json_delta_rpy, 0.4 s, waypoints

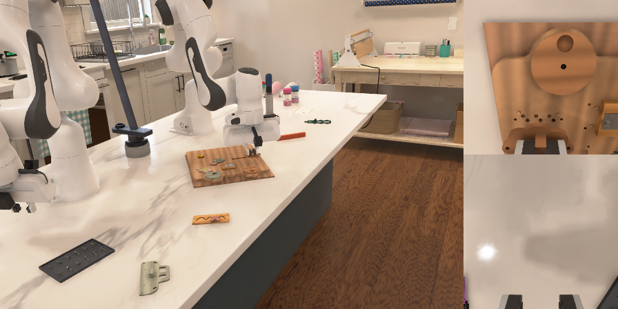R 217 -636 109, -12 26 -96, 93 38 -1, 29. L 512 37 69, 0 0 -100, -75 -67 0, 7. Camera 1167 -1151 567, -50 80 -35, 86 51 -6

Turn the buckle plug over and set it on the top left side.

{"right": {"position": {"x": -48.9, "y": -84.7, "z": -17.4}, "rotation": {"roll": -9.1, "pitch": -3.7, "yaw": -0.9}}, "left": {"position": {"x": 0.1, "y": 0.0, "z": 0.0}, "grip": 0.00}}
